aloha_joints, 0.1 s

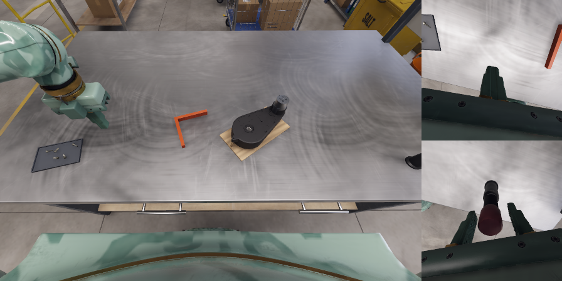R joints 120 88 -110 65 -125 110 -89, 377 -695 940, -1 0 -100, 50 -87 0, 56. L joints 99 67 -92 120 120 -105 -88, 432 299 913, 0 -1 -100, 9 -100 1, 0. Torso joints 266. Base. Head 0 60. Camera 163 0 1284, 50 0 -87, 0 -100 0
[1.722, 1.161, -1.611, 2.101, 2.094, -1.829, -1.538, 0.00, 2.093, 1.538, -1.913, 1.129, -2.183, 1.920, -1.556, 0.51, 0.266, 0.000, 0.000, 0.000, 0.000, 1.046]

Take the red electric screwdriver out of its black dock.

[1.721, 1.161, -1.611, 2.101, 2.093, -1.829, -1.538, 0.00, 2.095, 1.539, -1.912, 1.130, -2.184, 1.920, -1.556, 0.51, 0.266, 0.000, 0.000, 0.000, -0.003, 1.044]
